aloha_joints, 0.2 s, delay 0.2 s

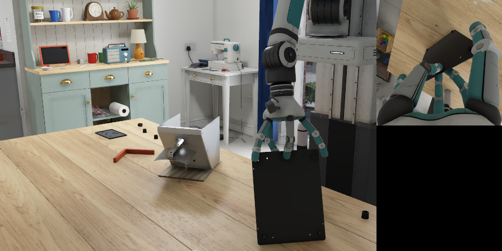R joints -27 50 97 30 21 117, 584 316 212, 13 27 -95, -43 -85 -30, 6, tips 0 -2 143, 89 -29 145, 10 12 145, -10 12 144, -89 -29 145. Torso joints 871. Base. Camera 1404 1085 571, -54 -80 -24, -83 56 -2
[-0.469, 0.879, 1.694, 0.526, 0.363, 2.035, 0.04, 0.000, -0.002, 0.143, 0.089, -0.029, 0.145, 0.010, 0.012, 0.145, -0.010, 0.012, 0.144, -0.089, -0.029, 0.145, 0.871, 0.000, 0.000, 0.000]

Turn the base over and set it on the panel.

[-0.507, 0.891, 1.585, 0.117, 0.575, 2.452, 0.01, 0.000, 0.004, 0.140, 0.089, -0.029, 0.145, 0.010, 0.006, 0.142, -0.009, 0.007, 0.142, -0.089, -0.029, 0.145, 0.871, 0.000, 0.000, 0.000]
